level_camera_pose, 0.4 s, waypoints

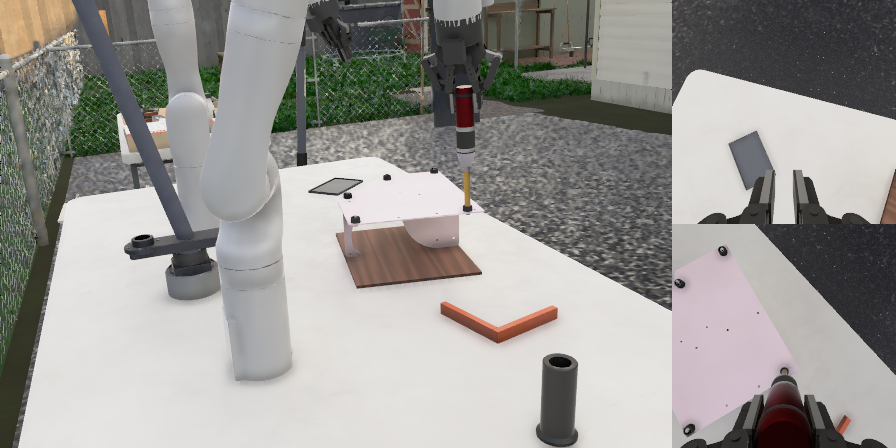R 210 176 1156, 12 96 25, 92 -1 -39, 32. L 11 128 1749, 35 91 23, 56 0 -83, 14. Camera 510, -2 32 95, 100 6 0
R552544539512596525592499461032 L503532687535591523556500417014

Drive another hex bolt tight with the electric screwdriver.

R552545539511596525592499461022
